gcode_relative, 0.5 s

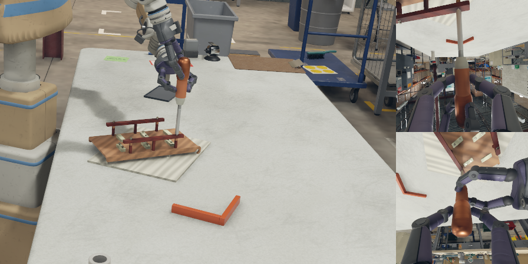R 574 -140 254, 44 8 -90, -14 99 2, 29, tips 0 -23 145, 0 22 145. L 573 -136 205, 54 -79 -31, 83 56 0, 23, tips 0 21 145, 0 -19 145. Base. Camera 1030 -1779 739, -22 91 -36, 96 27 9

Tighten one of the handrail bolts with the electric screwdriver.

T1 G91 G1 X0.1 Y0.5 Z-3.5 A0.0 B0.0 C0.0 S14.0
T2 G91 G1 X-0.2 Y-0.4 Z-2.5 A0.0 B0.0 C0.0 S8.1
